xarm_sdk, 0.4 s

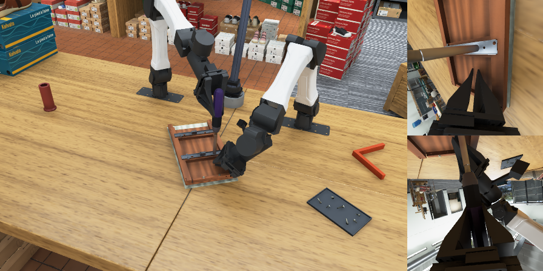R 379 50 181, 62 66 -42, -73 68 -1, 27. L 424 72 32, 16 -67 -73, -13 71 -69, 8. Camera 1211 289 725, -77 -26 -59, -34 94 3
right.set_servo_cartesian([379.1, 49.6, 181.4, -178.1, 65.0, -131.1])
right.set_gripper_position(308)
left.set_servo_cartesian([423.8, 71.7, 32.4, -136.5, 1.5, -168.1])
left.set_gripper_position(93)

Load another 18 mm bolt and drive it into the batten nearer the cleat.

right.set_servo_cartesian([379.2, 50.1, 179.4, -177.9, 64.8, -130.7])
right.set_gripper_position(191)
left.set_servo_cartesian([423.8, 71.8, 32.2, -136.5, 1.6, -168.1])
left.set_gripper_position(97)
